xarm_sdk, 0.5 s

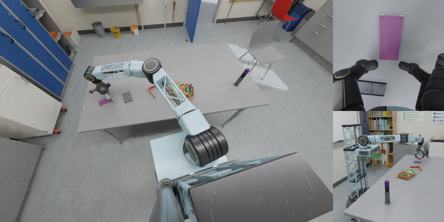R 736 531 32, 0 0 -100, 96 27 0, 51, tips 0 -38 161, 30 124 157, 0 36 164, -30 125 156. Base. Camera 3 186 880, 47 -13 -88, -26 -96 0
arm.set_servo_cartesian([735.6, 531.4, 32.0, -180.0, 0.0, 105.4])
arm.set_gripper_position(287)
arm.move_thumb(0.0, -38.3, 160.7)
arm.move_index(30.3, 124.4, 157.2)
arm.move_middle(0.0, 36.4, 163.8)
arm.move_ring(-30.3, 124.9, 156.5)
base.move(0.0, 0.0, 0.0)

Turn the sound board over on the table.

arm.set_servo_cartesian([736.8, 536.2, 12.3, -180.0, 0.0, 104.9])
arm.set_gripper_position(290)
arm.move_thumb(0.0, -38.6, 160.8)
arm.move_index(30.3, 124.4, 157.3)
arm.move_middle(0.0, 36.6, 163.9)
arm.move_ring(-30.3, 125.0, 156.4)
